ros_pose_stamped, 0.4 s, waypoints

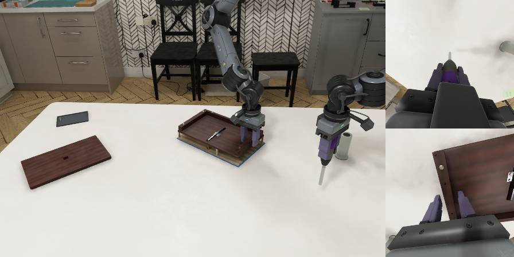R 201 -132 59, 0 -1 -100, 19 -98 0, 40. L 196 183 178, 0 0 -100, -100 0 0, 35. Base. Camera 1006 594 812, -50 -68 -54, -79 62 -5
right_pose: {position: {x: 0.2008, y: -0.1324, z: 0.0594}, orientation: {x: 0.995, y: 0.097, z: -0.001, w: 0.003}}
right_gripper: {position: 0.0400}
left_pose: {position: {x: 0.1963, y: 0.1827, z: 0.1783}, orientation: {x: -0.707, y: 0.707, z: -0.002, w: 0.000}}
left_gripper: {position: 0.0348}
base: {forward: 0.0000, left: 0.0000, turn_left: 0.000}

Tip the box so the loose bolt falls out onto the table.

right_pose: {position: {x: 0.2009, y: -0.1323, z: 0.0594}, orientation: {x: 0.996, y: 0.093, z: 0.000, w: 0.001}}
right_gripper: {position: 0.0000}
left_pose: {position: {x: 0.1963, y: 0.1826, z: 0.1792}, orientation: {x: -0.707, y: 0.707, z: -0.003, w: 0.001}}
left_gripper: {position: 0.0250}
base: {forward: 0.0003, left: 0.0000, turn_left: 0.000}
